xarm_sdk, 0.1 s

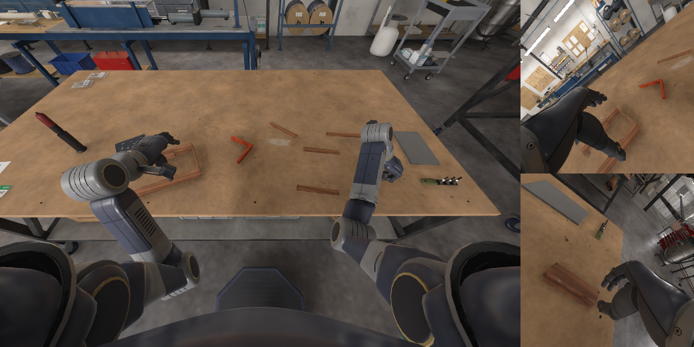R 484 -454 110, 0 0 -100, -16 -99 0, 26, tips 15 26 124, 24 67 125, 6 67 125, -10 40 66, -21 39 60. L 449 269 254, 34 0 -94, -94 0 -34, 96, tips 15 12 123, 21 -106 124, 4 -106 125, -13 -107 122, -28 -104 102. Base. Head 0 55. Camera 106 -1 667, 57 0 -82, 0 -100 0
right.set_servo_cartesian([484.2, -454.0, 109.7, -180.0, 0.0, -9.0])
right.set_gripper_position(228)
right.move_thumb(15.0, 26.5, 124.5)
right.move_index(23.7, 67.1, 125.5)
right.move_middle(6.1, 67.3, 125.1)
right.move_ring(-9.9, 40.1, 66.3)
right.move_little(-21.4, 39.0, 59.7)
left.set_servo_cartesian([448.7, 269.4, 253.7, -160.2, -0.1, -90.1])
left.set_gripper_position(850)
left.move_thumb(15.0, 12.0, 123.1)
left.move_index(21.1, -105.7, 124.2)
left.move_middle(4.0, -106.2, 125.3)
left.move_ring(-12.6, -106.9, 121.5)
left.move_little(-28.2, -104.4, 102.2)
base.move(0.0, 0.0, 0.0)
head.move(-0.1, 54.9)

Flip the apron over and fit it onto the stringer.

right.set_servo_cartesian([483.6, -456.3, 78.1, -179.7, -0.1, -10.8])
right.set_gripper_position(232)
right.move_thumb(15.0, 26.2, 124.5)
right.move_index(23.9, 67.5, 125.7)
right.move_middle(6.8, 67.5, 125.3)
right.move_ring(-9.9, 40.6, 66.3)
right.move_little(-20.7, 39.0, 59.9)
left.set_servo_cartesian([448.6, 269.4, 253.8, -160.2, -0.1, -90.1])
base.move(0.0, 0.1, 0.0)
